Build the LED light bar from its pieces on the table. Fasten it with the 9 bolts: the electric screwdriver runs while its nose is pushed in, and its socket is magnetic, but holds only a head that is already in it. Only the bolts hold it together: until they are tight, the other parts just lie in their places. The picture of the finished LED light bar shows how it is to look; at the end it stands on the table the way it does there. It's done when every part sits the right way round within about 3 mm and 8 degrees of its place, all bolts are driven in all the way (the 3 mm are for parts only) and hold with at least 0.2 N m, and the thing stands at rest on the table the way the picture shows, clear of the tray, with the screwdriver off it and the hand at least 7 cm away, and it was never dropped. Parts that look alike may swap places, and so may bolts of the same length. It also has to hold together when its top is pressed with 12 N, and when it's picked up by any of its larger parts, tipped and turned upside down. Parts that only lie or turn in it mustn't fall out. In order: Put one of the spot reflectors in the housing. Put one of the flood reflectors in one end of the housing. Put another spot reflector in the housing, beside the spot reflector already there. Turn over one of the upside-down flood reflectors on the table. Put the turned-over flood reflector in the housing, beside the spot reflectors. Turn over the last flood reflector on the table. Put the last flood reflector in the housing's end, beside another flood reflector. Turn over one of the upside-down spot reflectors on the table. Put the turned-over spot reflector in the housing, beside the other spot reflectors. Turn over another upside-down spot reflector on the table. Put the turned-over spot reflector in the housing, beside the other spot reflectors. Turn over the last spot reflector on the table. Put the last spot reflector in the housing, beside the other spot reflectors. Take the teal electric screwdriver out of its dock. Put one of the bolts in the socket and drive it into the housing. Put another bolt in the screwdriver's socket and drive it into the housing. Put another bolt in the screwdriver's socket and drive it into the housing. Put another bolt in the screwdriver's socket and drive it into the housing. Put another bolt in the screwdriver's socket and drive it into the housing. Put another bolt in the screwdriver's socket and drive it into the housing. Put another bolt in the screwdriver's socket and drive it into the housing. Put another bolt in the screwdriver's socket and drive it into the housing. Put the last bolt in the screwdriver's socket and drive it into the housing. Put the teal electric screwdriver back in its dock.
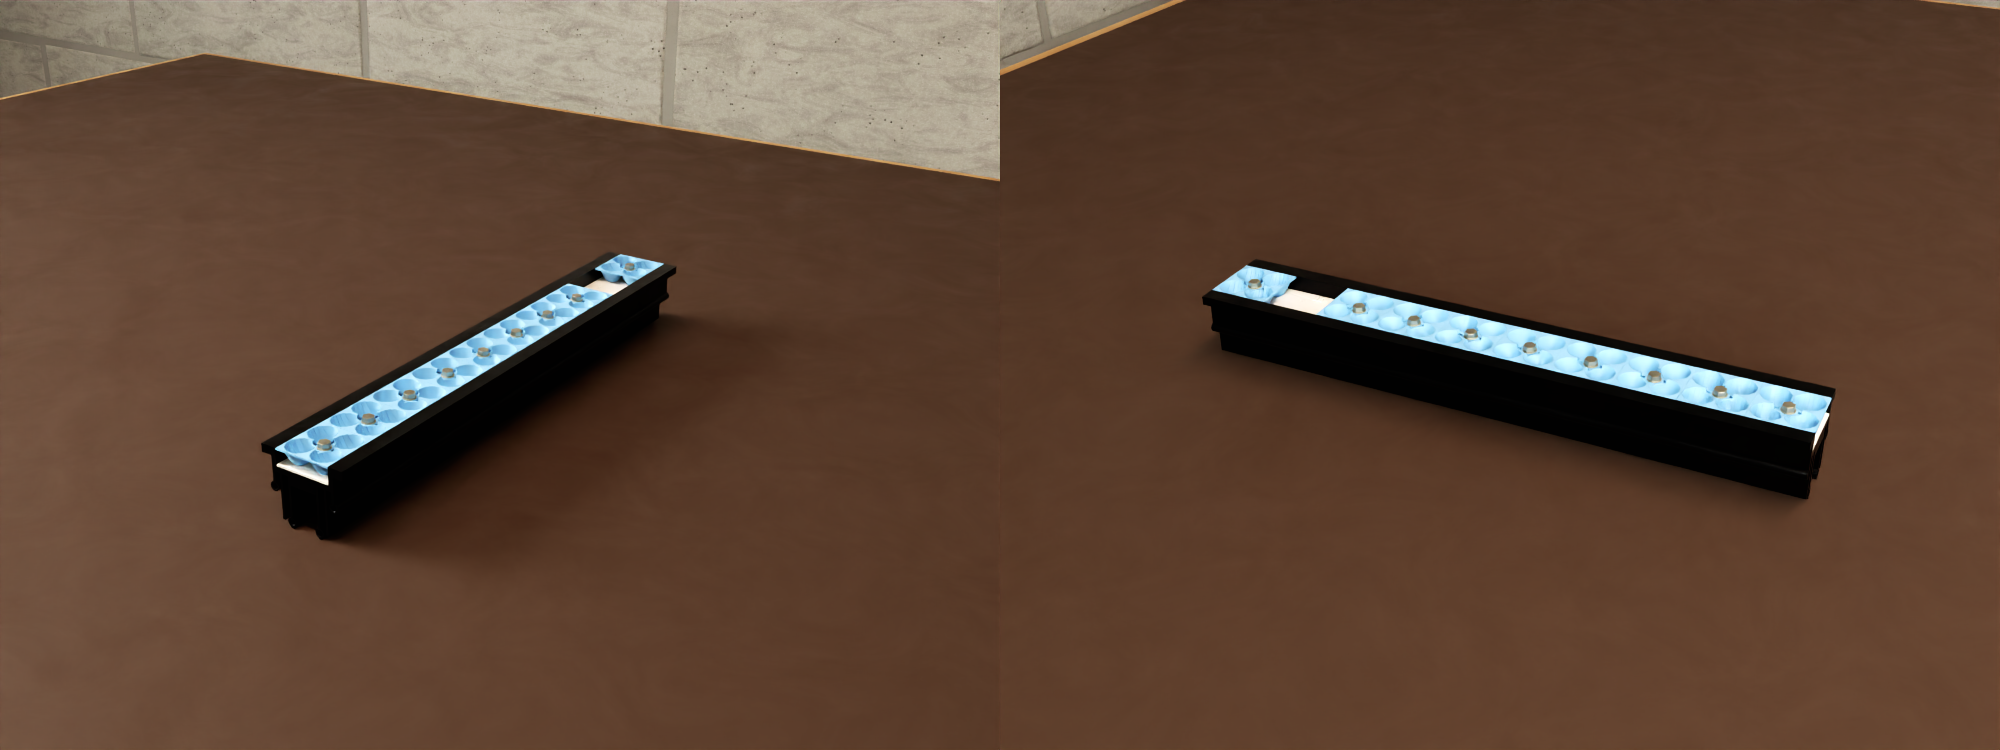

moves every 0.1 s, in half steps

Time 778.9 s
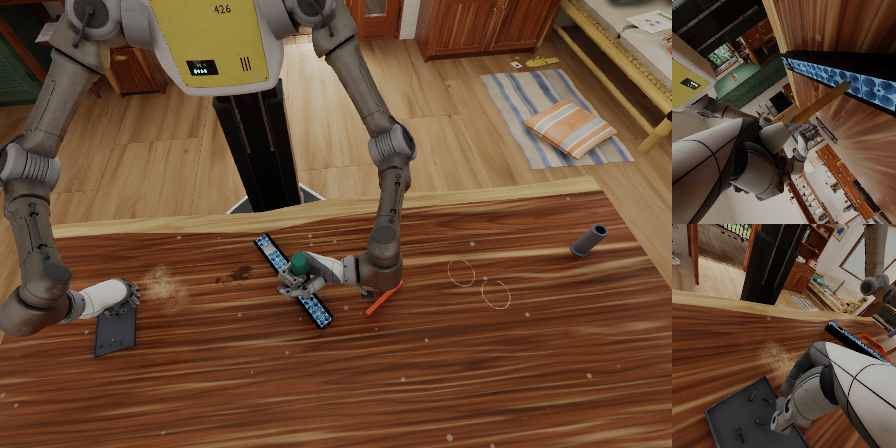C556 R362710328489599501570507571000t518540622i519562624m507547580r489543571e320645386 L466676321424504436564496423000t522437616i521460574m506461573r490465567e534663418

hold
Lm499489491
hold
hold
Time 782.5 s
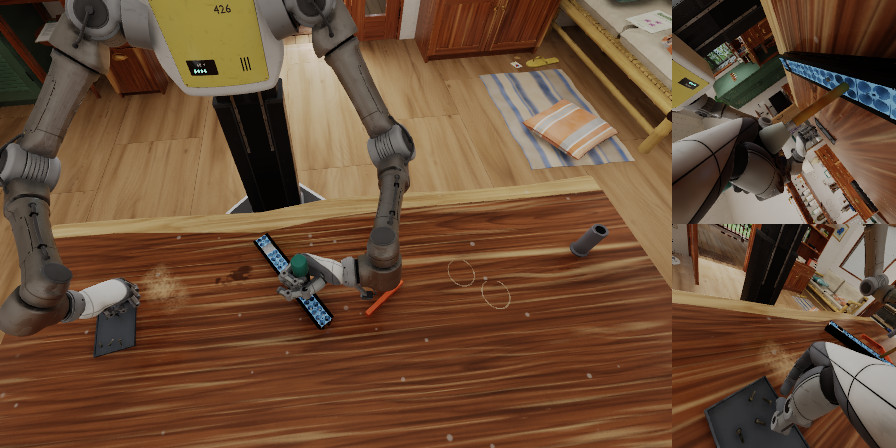C556 R362710328489599501570507571000t518540622i519562624m507547580r489543571e320645386 L466678320424505435565496424000t522437616i521460574m506461573r490465567e534663418

hold
hold
hold
Lm501489491
Lr500491492
hold
Li501493487
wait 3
Lm500489490
Lr499491492
hold
hold
L501502504
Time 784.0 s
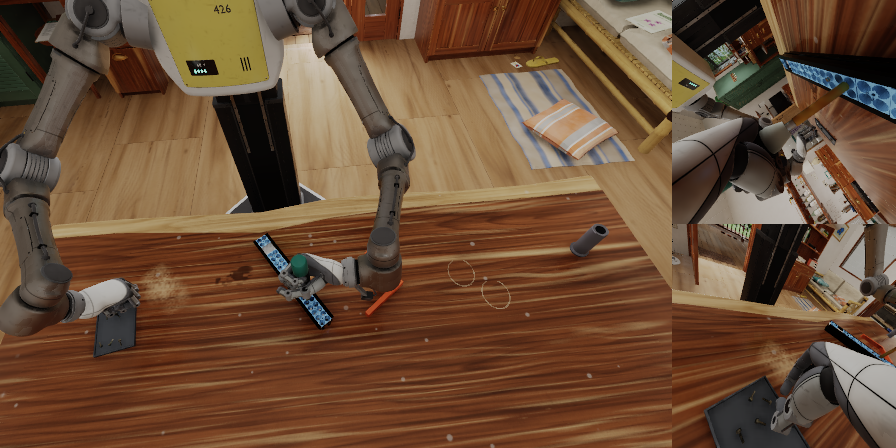C556 R362710328489599501570507571000t518540622i519562624m507547580r489543571e320645386 L466678320424505436564496423000t522437616i522460574m506461573r490464567e534663418

L501498504m499489490
L502494506
L501492504
L500494506496500499500
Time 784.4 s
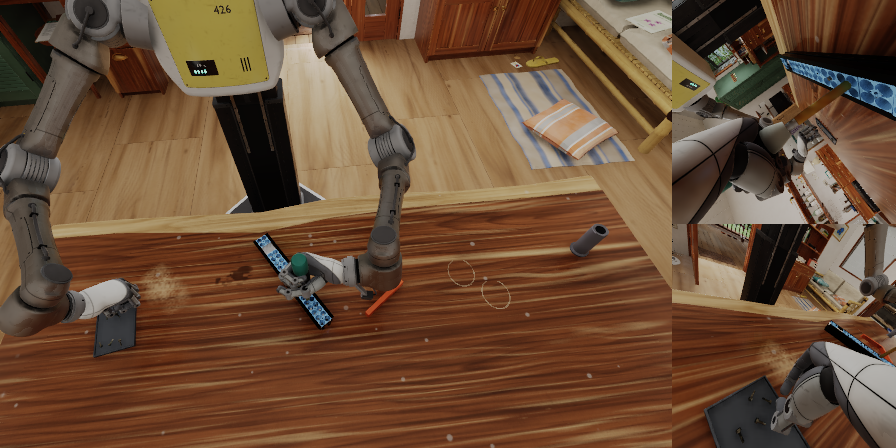C556 R362711328489599501570507571000t518540622i519562624m507547580r489543571e320645386 L466677321424505436564495423000t522437616i522460574m506461573r490464567e534663418

L490492516487500493500e509500508
L483492524479500486500
L478494530476500483500
L478498530477500480500r499491491
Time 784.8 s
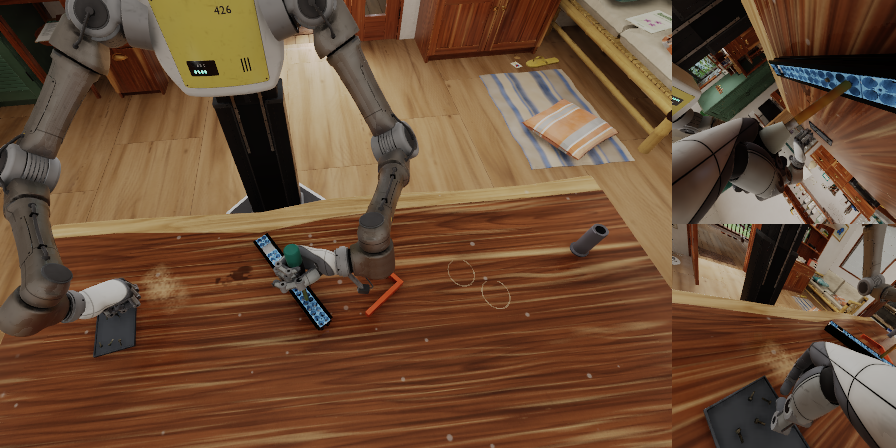C556 R362710328489599501570507571000t518540622i519562624m507547580r489543571e320645386 L462677325424502435563478426000t522437616i522460574m506461573r490464567e536665423

L478500530476500478500m500489491
L478502530477500480500i500493487
L479504528477500480500
L484504524482500483500
